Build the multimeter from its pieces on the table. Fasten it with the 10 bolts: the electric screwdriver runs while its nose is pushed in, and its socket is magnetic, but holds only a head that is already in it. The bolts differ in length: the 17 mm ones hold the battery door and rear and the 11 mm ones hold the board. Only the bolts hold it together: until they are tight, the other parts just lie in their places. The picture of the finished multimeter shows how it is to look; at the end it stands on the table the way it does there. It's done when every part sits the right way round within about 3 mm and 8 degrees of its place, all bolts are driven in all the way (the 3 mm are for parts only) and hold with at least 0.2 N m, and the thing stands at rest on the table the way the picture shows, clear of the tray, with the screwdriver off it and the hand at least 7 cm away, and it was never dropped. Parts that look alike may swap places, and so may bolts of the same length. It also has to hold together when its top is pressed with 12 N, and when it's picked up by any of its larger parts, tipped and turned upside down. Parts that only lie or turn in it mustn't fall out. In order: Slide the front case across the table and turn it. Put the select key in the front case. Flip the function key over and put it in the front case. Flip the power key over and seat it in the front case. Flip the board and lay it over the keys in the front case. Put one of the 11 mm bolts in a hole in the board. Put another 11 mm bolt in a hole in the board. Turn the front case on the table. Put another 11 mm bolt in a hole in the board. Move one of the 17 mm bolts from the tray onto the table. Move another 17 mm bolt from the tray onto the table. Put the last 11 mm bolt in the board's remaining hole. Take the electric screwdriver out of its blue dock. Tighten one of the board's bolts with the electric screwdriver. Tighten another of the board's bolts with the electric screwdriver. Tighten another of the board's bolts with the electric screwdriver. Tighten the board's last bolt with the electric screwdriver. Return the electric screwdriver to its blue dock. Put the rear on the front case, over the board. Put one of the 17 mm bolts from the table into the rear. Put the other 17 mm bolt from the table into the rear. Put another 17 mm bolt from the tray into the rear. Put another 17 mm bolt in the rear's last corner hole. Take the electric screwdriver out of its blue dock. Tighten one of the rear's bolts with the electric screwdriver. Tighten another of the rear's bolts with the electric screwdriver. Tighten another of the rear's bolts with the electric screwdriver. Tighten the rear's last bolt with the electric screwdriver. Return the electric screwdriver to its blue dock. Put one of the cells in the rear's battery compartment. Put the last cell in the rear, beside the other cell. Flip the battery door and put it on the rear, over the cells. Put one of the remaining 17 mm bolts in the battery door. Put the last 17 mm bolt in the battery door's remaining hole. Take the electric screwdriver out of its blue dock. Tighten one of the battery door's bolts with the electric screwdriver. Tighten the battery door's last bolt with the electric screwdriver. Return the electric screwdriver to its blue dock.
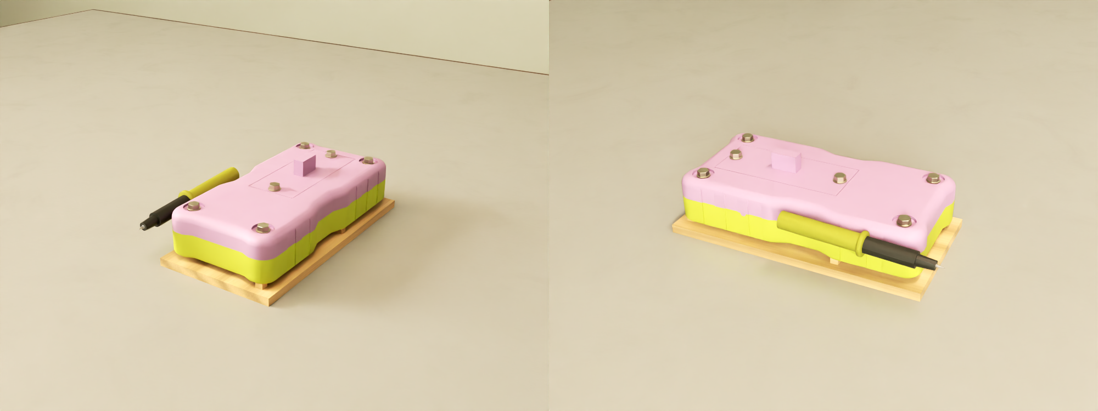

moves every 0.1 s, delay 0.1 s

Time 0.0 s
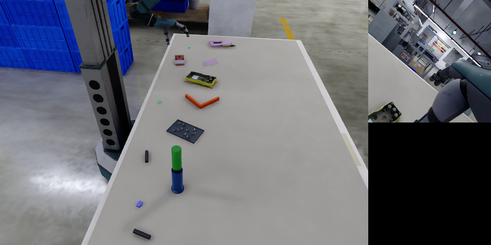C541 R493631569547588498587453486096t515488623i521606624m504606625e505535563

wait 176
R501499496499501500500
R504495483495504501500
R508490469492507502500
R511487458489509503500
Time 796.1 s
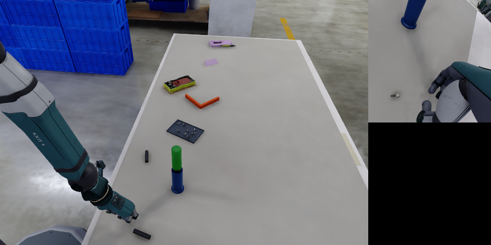C541 R446691355475596509594526479008t517530607i518563608m506543574e404549357

R499500499492484493500
R499500500492486494500
R500500500494488495500
R499500500495492497500
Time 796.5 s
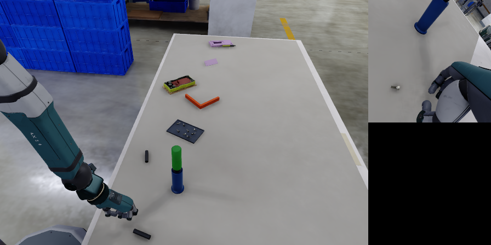C541 R446691354484598493599516498008t517530607i518563608m506543574e404549357

hold
hold
R500500500500500500500
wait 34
R500499501500500499500t501502500i500498500
R497496512499497496500t500501499i500497499m500500499
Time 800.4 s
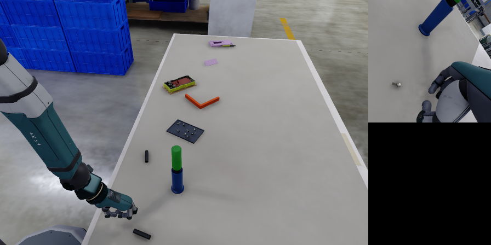C541 R446691354486598489599514503008t517530607i518563608m506543574e404549358

R493493524499493492500t501505497i501494497m500500497
R491492530498492491500t501509496i502490496m500500497
R492492529499492491500i502491496m500500497
R495495519500495494500t500497502i499504502m500500502
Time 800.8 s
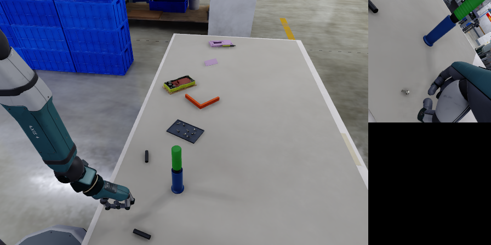C541 R445689360494599487599507509002t518534605i519559606m506543572e404547362

R498498509t499494503m500500502
Rm500500502
Ri499502501m500500502
hold
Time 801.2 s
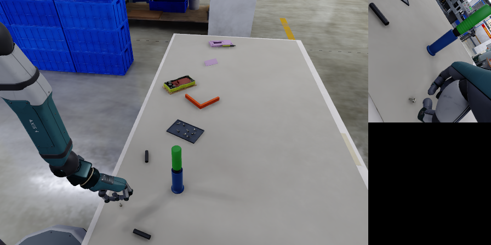C541 R443687366502599487599500514003t518534606i518560607m506543573e404547366

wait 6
R500501500499499500500
R500506501497495498500
R500511503495492497500
R500515504493489496500
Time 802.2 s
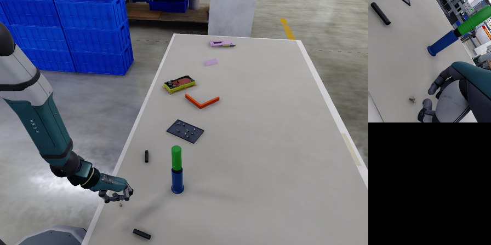C541 R443688366503599485599500517004t518533606i518561608m506543574e405548366

R501516504492488495500
R500517503494491496500
R500516502496495498500
R500510501
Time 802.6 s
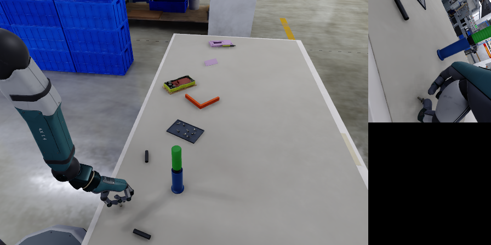C541 R444694367511597477595497530004t517533606i518561608m506543574e408556368

hold
hold
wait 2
R499500500
hold
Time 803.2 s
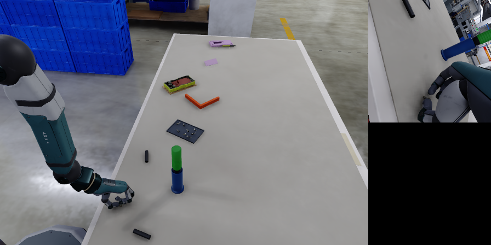C541 R444697368512596475594497533004t517533606i518561608m506543574e409558368

hold
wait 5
R500502500
R500503500
hold
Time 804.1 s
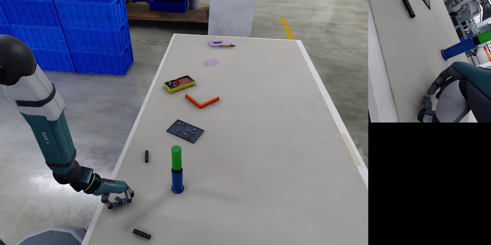C541 R444698368512596475594497533004t517533606i518561608m506543574e410559368

R500501500
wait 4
Rt500505501i500496501
hold
Rt500504500i500495500
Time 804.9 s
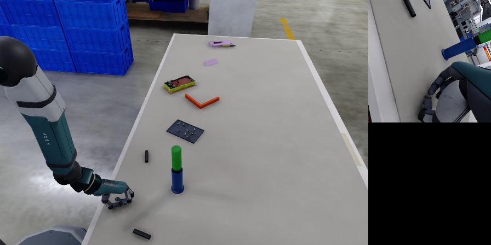C541 R444698368512596475594496533001t517535607i518559608m506543574e410559368

Ri501495500
Ri501495500
R499501500t500497499i500499499
Rt500500498i500498498m500500498
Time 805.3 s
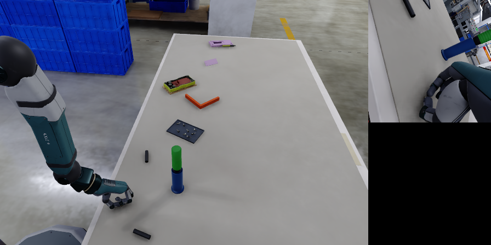C541 R444698368512596475594496533000t517537606i519556608m506543574e410559368

Rt501503497i501496497m500500497
Rm500500497
Rt501504499i501495498m500500497
Rt500503500m500500497
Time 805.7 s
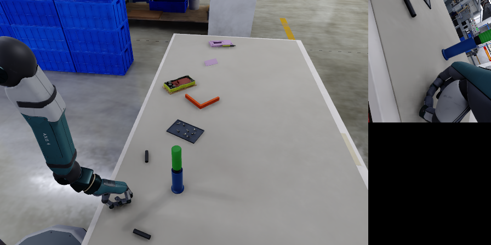C541 R444698368512596475594497533000t518538604i519553606m506543572e410559368

Rm500500497
Rt500504499i500496499m500500497
Rm500500497
Rm500500497
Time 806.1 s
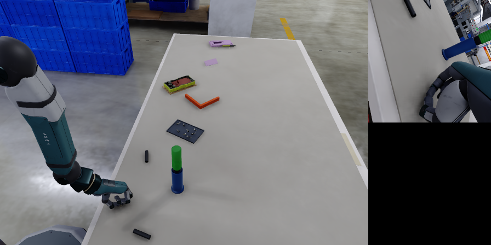C541 R444698368512596475594497533000t518538605i519553607m506543567e410559368

Ri501496498m500500497
hold
Rm500501498
Rt500504498
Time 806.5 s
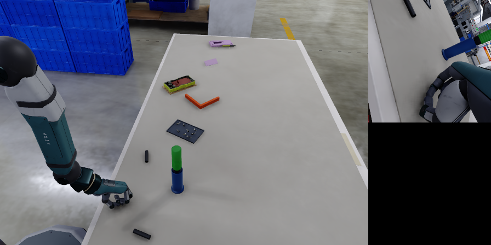C541 R444698368512596475594497533000t518538605i519553607m506543564e410559368

R500498500m500501499
R500494500
R500489500
R500486500
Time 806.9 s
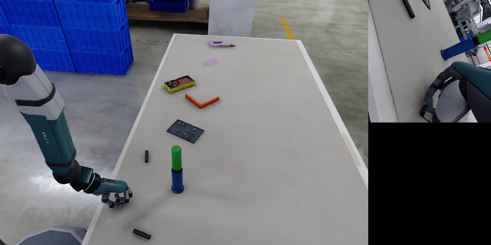C541 R444696368512596475594497533000t518539605i519553607m506545563e409558368

R499489500
R500494500
hold
hold
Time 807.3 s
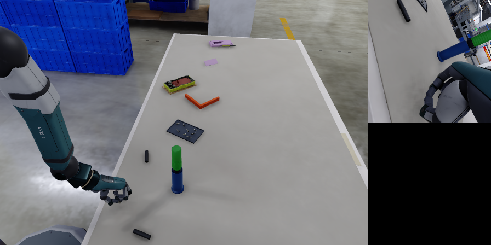C541 R444693368512596475594497533000t518539605i519553607m506545563e408554368

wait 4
R500500500501501500500
R500500499503504502500t500503499i500497498
R501500498506508505500
R502499498509512507500t500502499
